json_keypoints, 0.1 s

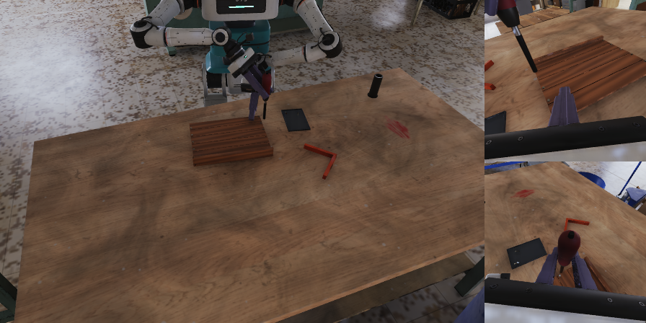R 508 66 970, 38 61 -70, 85 -53 0, 29. L 446 18 811, 82 -23 -53, -27 -96 1, 0. Base. Camera 1592 -123 1693, -71 6 -70, 9 100 0
{"right": {"points": [462.8, -6.6, 1054.1, 487.1, 79.3, 970.3, 528.7, 53.6, 970.3]}, "left": {"points": [347.7, 45.7, 875.0, 442.9, 8.6, 811.4, 448.3, 27.9, 811.2]}, "base": [0.0, 0.0, 0.000]}

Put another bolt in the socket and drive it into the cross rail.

{"right": {"points": [465.0, -2.8, 1078.5, 508.7, 71.7, 994.6, 525.4, 58.9, 994.6]}, "left": {"points": [342.9, 47.8, 892.4, 437.2, 7.3, 828.5, 444.6, 35.4, 828.2]}}
